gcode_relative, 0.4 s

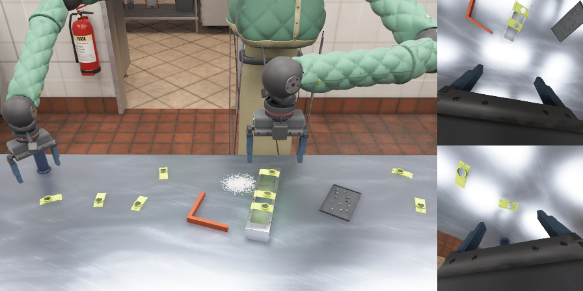R 653 -796 130, -1 0 -100, 73 -69 0, 110. L 841 -98 318, 0 0 -100, 0 100 0, 110. Base. Camera 1617 -223 877, -83 -1 -56, -1 100 0

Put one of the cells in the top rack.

T1 G91 G1 X0.3 Y-1.0 Z-6.4 A0.1 B-0.2 C-0.3 S83.0
T2 G91 G1 X-2.9 Y8.9 Z-4.5 A0.0 B0.0 C-1.5 S105.0
